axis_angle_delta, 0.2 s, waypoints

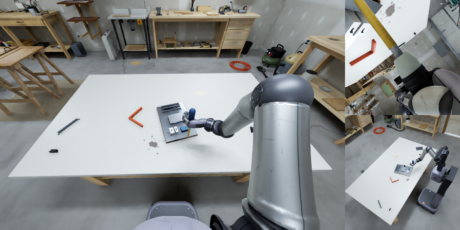R 533 -79 961, 92 39 -7, -40 90 -18, 0, tips 14 55 98, 18 60 104, 4 32 102, -10 44 101. Base. Head 0 50. Camera 128 0 1436, 65 0 -76, 0 -100 0

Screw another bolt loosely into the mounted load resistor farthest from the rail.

position: 0.1 -0.1 0.0; rotation: -0.24 0.97 0.08 0.3; thumb: 0.2 1.4 -0.8; index: -0.1 -0.7 -0.1; middle: 0.0 -0.3 -0.2; ring: 0.0 0.1 0.0
base: 2.2 -5.5 0.0
